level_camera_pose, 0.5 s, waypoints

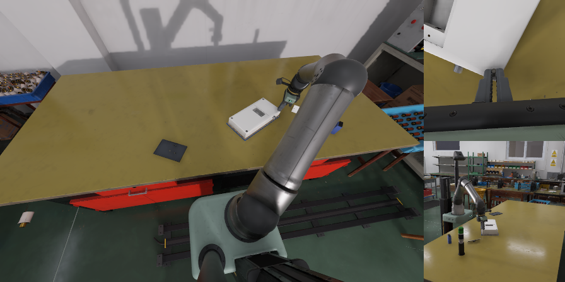R 398 579 616, -12 99 6, 38 -1 92, 6. Base. Camera 643, 0 83 55, 100 0 0
R600645404488599506538499592006 B500500500

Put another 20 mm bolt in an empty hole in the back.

R599645404487599506538499592021
